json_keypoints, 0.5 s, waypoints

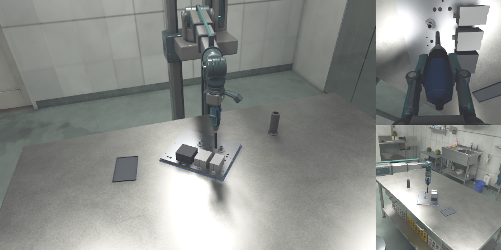R 770 -136 188, 1 1 -100, 75 -66 0, 30. Base. Camera 1682 -464 831, -80 19 -57, 25 97 -4
{"arm": {"points": [768.6, -136.6, 308.3, 750.7, -119.0, 188.3, 788.3, -152.2, 188.3]}, "base": [0.0, 0.0, 0.000]}

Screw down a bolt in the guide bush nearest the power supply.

{"arm": {"points": [766.7, -124.0, 305.0, 752.4, -109.2, 185.1, 782.3, -135.6, 184.9]}}
